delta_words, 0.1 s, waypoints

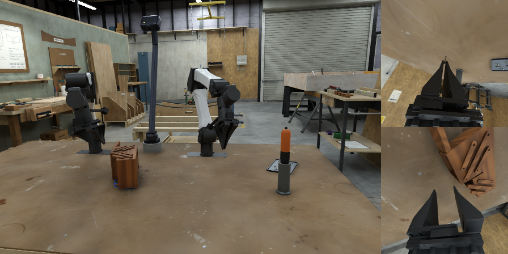R -368 269 1010, 22 97 -9, 96 -23 -17, 40. L 124 311 1047, 2 85 -52, 95 14 27, 6. Camera 419, -1 21 98, 100 3 0

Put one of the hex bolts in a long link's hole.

R tipaway 0 L left 24 up 4 near 3 tipnear 3 cw 6 close 6
